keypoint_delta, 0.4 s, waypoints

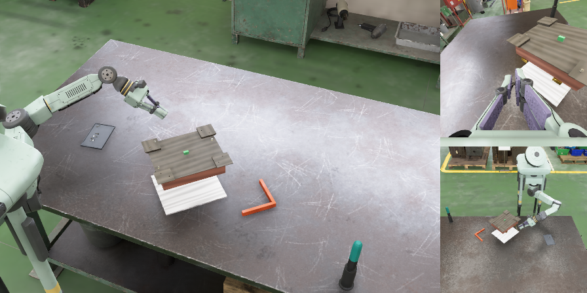R -235 1227 1486, 80 56 -22, -35 13 -93, 6. Base. Camera 1448, -1 69 73, 100 1 0

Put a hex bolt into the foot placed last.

R582513456526436488536420495 B500500500
